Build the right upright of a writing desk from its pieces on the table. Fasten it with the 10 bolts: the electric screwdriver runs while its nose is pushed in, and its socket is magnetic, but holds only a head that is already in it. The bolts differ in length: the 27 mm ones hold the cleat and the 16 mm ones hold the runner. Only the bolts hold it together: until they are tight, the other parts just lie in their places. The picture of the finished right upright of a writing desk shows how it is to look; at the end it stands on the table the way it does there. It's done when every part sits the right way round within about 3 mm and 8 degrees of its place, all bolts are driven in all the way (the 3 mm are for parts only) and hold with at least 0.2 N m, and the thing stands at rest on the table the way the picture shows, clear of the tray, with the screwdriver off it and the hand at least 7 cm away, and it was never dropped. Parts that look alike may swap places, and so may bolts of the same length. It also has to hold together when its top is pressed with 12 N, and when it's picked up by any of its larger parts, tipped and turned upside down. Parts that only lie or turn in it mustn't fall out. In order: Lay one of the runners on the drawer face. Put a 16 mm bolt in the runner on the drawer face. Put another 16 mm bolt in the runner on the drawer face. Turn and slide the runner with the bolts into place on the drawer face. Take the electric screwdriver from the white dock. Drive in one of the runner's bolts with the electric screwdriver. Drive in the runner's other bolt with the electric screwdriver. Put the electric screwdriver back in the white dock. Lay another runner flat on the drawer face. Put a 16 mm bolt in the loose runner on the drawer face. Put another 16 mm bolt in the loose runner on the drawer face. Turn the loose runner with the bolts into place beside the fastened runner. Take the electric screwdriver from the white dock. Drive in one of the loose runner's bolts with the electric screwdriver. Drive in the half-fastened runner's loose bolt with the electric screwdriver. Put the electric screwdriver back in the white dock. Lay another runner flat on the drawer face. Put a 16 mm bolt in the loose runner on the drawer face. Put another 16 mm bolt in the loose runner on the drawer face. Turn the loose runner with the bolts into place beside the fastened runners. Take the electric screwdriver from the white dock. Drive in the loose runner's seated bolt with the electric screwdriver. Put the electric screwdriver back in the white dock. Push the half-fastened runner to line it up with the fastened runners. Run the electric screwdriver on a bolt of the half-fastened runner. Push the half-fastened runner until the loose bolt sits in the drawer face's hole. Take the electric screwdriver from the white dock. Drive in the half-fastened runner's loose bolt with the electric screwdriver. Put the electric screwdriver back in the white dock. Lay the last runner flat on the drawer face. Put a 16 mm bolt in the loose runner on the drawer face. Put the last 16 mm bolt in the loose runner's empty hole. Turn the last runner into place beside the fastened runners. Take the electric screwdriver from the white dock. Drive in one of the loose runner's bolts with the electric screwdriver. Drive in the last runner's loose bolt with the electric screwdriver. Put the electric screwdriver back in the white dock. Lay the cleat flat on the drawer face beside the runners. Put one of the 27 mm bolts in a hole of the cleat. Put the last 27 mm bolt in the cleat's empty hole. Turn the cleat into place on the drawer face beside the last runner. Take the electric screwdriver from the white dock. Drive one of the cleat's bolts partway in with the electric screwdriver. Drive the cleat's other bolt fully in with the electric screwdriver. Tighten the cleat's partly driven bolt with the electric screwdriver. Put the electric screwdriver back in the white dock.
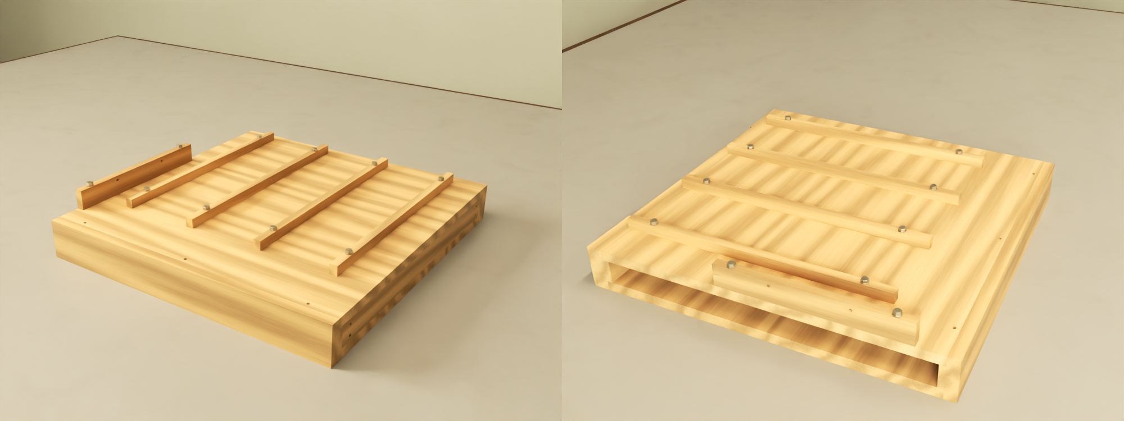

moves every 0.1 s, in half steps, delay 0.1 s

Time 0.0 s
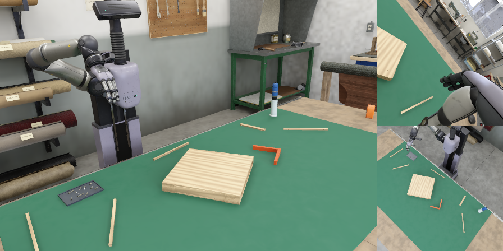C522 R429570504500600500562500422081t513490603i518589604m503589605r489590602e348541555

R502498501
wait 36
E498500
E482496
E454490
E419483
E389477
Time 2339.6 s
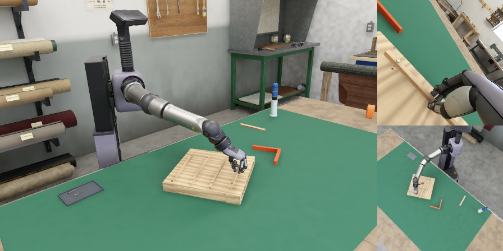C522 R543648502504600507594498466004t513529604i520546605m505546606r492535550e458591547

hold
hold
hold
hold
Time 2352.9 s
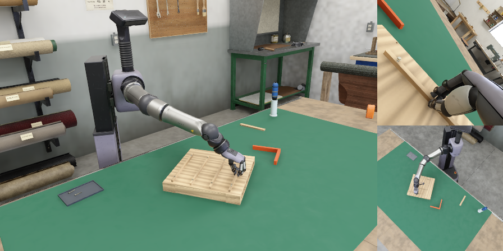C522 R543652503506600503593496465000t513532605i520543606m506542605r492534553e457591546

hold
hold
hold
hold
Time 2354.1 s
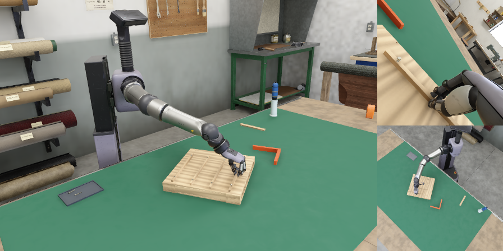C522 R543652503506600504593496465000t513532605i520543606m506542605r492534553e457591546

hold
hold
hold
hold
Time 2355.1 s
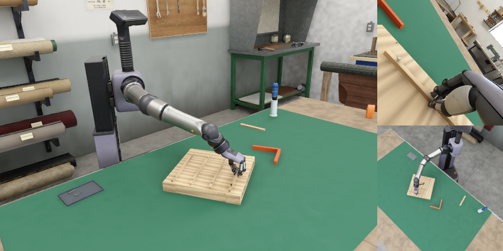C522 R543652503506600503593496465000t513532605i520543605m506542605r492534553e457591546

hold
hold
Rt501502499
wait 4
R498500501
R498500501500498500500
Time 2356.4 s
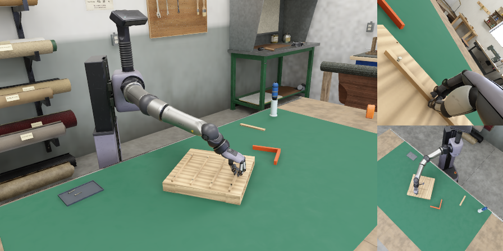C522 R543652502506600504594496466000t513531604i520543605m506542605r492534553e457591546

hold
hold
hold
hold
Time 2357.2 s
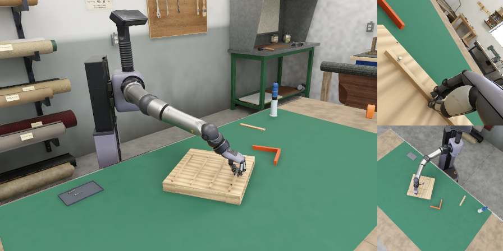C522 R543652502506600504594496466000t513531604i520543605m506542605r492534553e457591546

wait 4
Rt500502499
hold
hold
Rt500502500
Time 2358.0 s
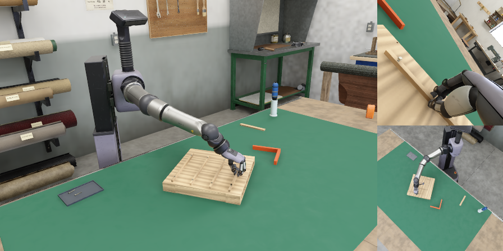C522 R543652502506600504594496466000t513531604i520543605m506542605r492534553e457591546

hold
hold
hold
hold
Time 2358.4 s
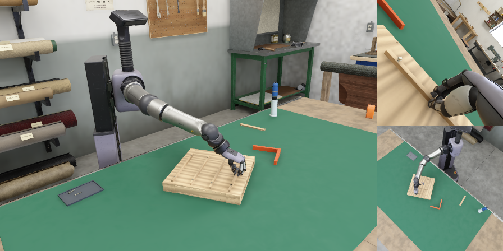C522 R543652502506600504594496466000t513531605i520543605m506542605r492534553e457591546

hold
hold
hold
hold
hold
Rt499502499
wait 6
Rt500502500
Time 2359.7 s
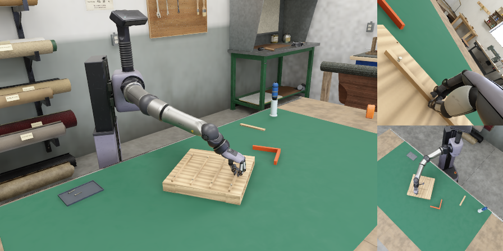C522 R543652502506600504594496466000t513531604i520543605m506542605r492534553e457591546

hold
hold
hold
hold
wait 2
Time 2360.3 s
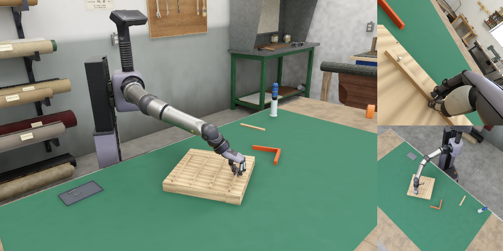C522 R543652502506600504594496466000t513531605i520543605m506542605r492534553e457591546

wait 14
Rt500502499
hold
hold
hold
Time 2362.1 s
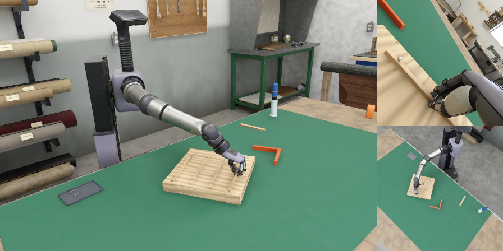C522 R543652502506600504594496466000t513531604i520543605m506542605r492534553e457591546

hold
hold
hold
Rt500503499
Rt500504499m499498499
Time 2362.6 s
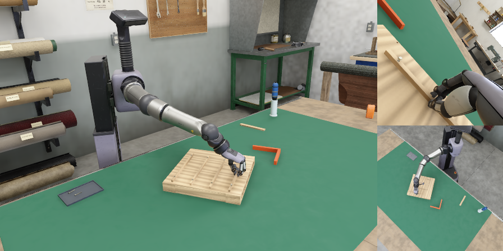C522 R543652502506600504594496466000t513531604i520543605m506542605r492534553e457591546

Rr500500499
hold
Rt500503499
Rt500501500i500499500m500499500
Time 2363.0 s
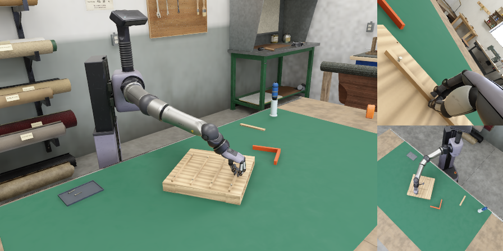C522 R543652502506600504594496466000t513531604i520543605m505542605r492534552e457591546

Rt500499500i500501500m500501500r500500501
Rt500498500i500502500m500502500
Rt500497500i500503500m500503500
Ri500502500
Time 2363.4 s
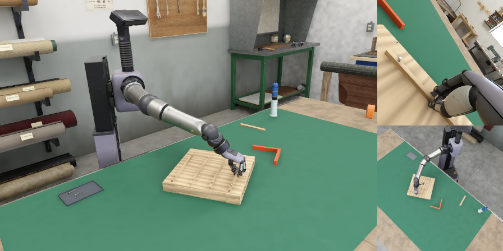C522 R543652502506600504594496466000t513531604i520544605m505543605r492534553e457591546

Rt500496500i500503500m500503500
Rt500495500m500504500
Rt500495500
Rt500495501m500501500
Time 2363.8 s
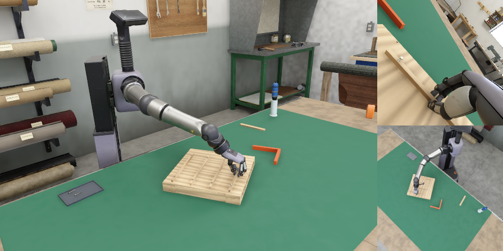C522 R543652502506600504594496466005t513529604i520547605m505546605r492534553e457592546

Rt499492501i500505500m500505500
Rt499492501i500505500m500506500r500500501
Rt499492501r500500502
Ri500502500m500503501
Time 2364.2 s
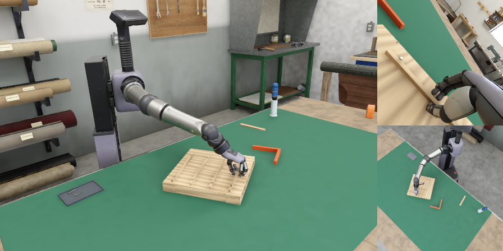C522 R543652502506600504594496466016t513523604i520552605m505552605r492534553e457591546

Rt499495501
hold
hold
Rr500500501
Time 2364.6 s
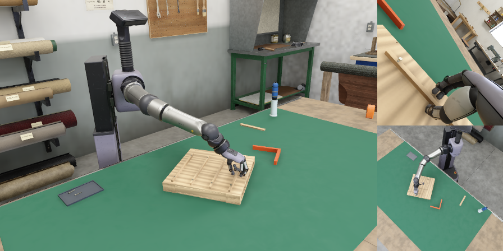C522 R543652502506600504594496466020t512521605i520553605m505554606r492534555e457591546

Rt500498500
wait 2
Rt500499501
hold
R498492501
R498484501t500499500
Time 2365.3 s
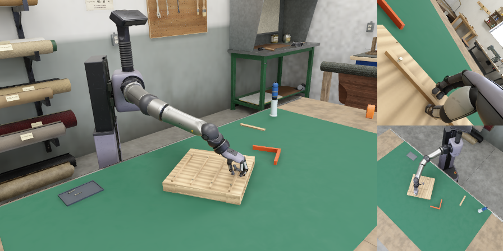C522 R543652502506600504594496466019t513522605i520553605m505554606r492534556e457591546

R499472503
R499464503t500503499
R499470503t500504500
Rt500504500
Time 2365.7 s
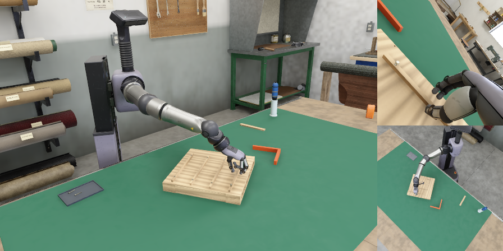C522 R543648502506600504594496466019t513522605i520553605m505554606r492534556e456591545

hold
hold
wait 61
R498498501
R492498488499500498500
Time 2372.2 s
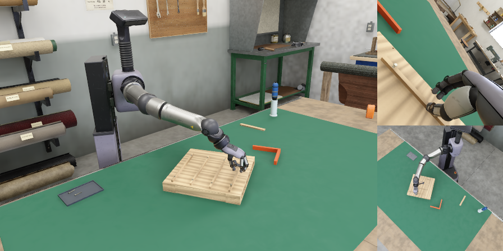C522 R543647502506600504594496466016t513525605i520553605m505554606r492534556e456590545

R484500470500500496500
R476502454
R473502442500502496500
R473502442500502496500
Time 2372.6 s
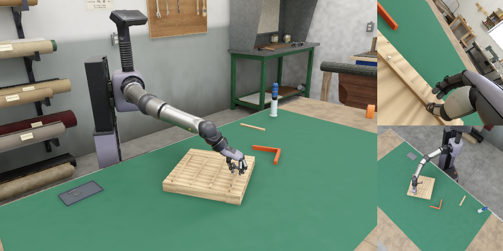C522 R541647497507600504594495466016t513525605i520553605m505554606r492534556e456591545

R474504446502502495500
R480504458e569556543
R487502477500500496500
Re531532523
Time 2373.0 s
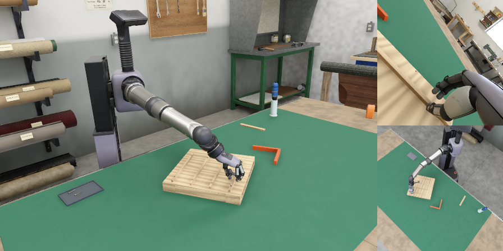C522 R537648488509599505593493464016t513525605i520553605m505554606r492534556e464596549

hold
hold
hold
hold
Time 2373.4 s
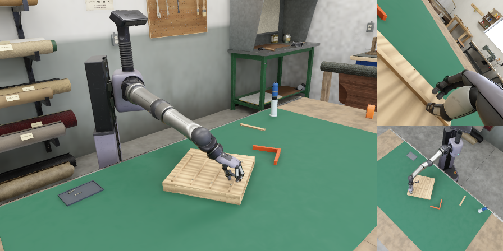C522 R537648488511599505593492465016t513525605i520553605m505554606r492534556e467599552

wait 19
R500498504
hold
R501498506
hold
Re493492494
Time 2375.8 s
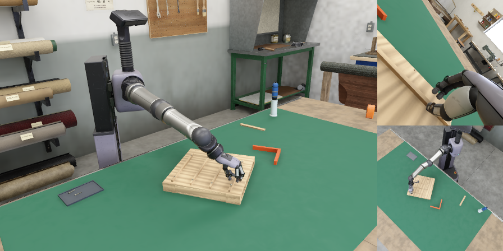C522 R537648488510599505593492465016t513525605i520553605m505554606r492534556e468599552

hold
hold
hold
hold
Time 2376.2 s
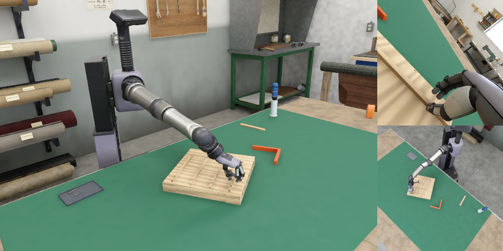C522 R537649488510599505593492465016t513525605i520553605m505554606r492534556e467598552

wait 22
R500498504e493494494
R501498506
hold
hold
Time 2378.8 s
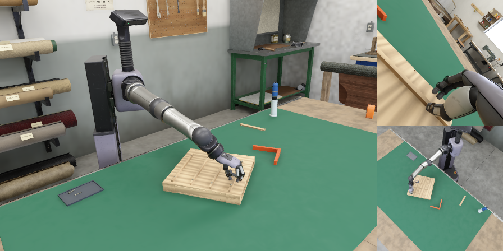C522 R538649488510599504593492465016t513525605i520553605m505554606r492534556e466598551

hold
R500498504
hold
hold
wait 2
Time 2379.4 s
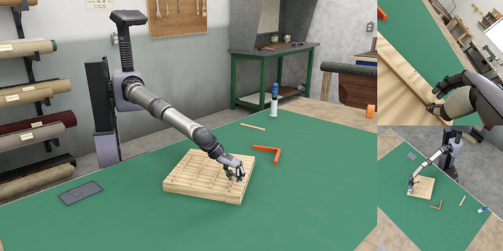C522 R538649488510599505593492465016t513525605i520553605m505554606r492534556e466597551

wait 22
R500498504e507508506
hold
R500500504499498498500
hold
hold
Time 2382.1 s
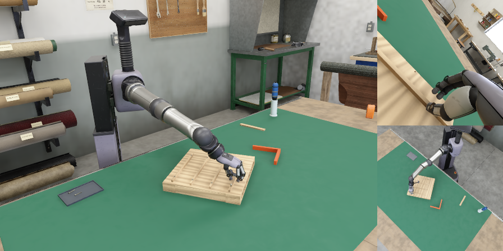C522 R538649489511599505593492465016t513525605i520553605m505554606r492534556e467598552

R497498504500500500500
hold
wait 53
R499498503
Re510510507
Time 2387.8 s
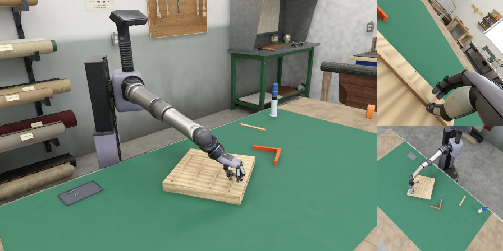C522 R538649489511599505593491465016t513525605i520553605m505554606r492534556e467598552

R500498504
Re496498497
R500498504
R500498504
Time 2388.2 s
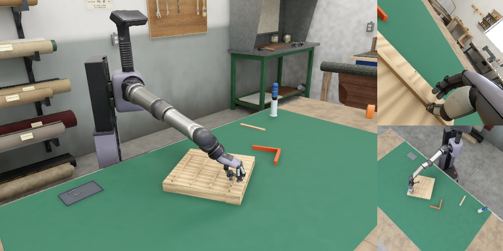C522 R538649489511599505593491465016t513525605i520553605m505554606r492534556e468599552

hold
hold
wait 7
R499496503
hold
